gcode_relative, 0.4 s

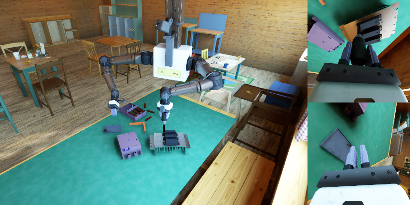R 490 -342 143, 74 31 -60, 64 -3 77, 12. L 532 108 274, 0 0 -100, 12 99 0, 37. Base. Camera 1535 409 1024, -80 -30 -53, -36 93 0

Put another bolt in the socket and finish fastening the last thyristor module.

T1 G91 G1 X0.0 Y0.0 Z0.0 A0.0 B0.0 C0.0 S11.0
T2 G91 G1 X-1.2 Y0.1 Z-5.2 A0.0 B0.0 C0.0 S0.5
